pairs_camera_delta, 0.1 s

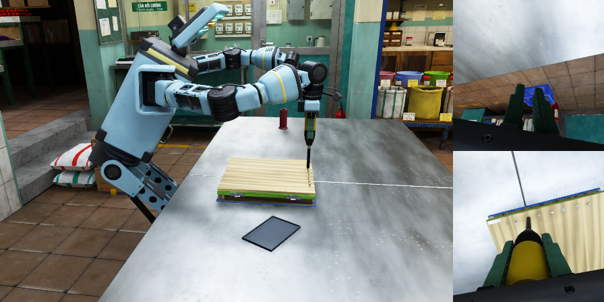R 288 -61 1279, 3 94 33, -18 33 -92, 37. L 413 -318 2005, 40 67 63, -69 -23 68, 13. Base. Camera 563, -3 -94 -34

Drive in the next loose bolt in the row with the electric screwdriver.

R: position x=+0 y=+6 z=+2 rotation rx=+0.1 ry=+0.0 rz=+0.0 grip=-37 | L: position x=+0 y=+0 z=+0 | base forward=+0 left=+0 turn_left=+0.0
